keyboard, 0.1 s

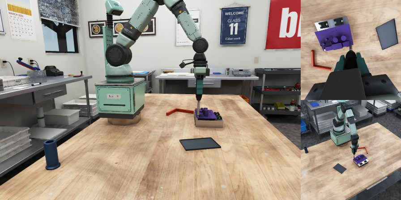R 243 181 989, 0 100 0, -16 0 -99, 33. Camera 372, 0 22 98, 100 2 0

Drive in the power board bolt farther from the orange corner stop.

> r1 x33
